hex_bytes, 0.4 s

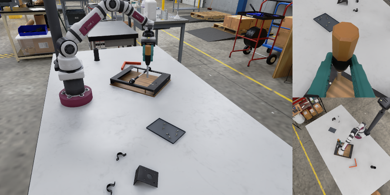R 14 374 1025, -2 57 -82, -100 0 2, 30. Camera 575, 1 52 86, 100 -1 0

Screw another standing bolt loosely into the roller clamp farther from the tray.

7EB6AA8268A3818794FEB
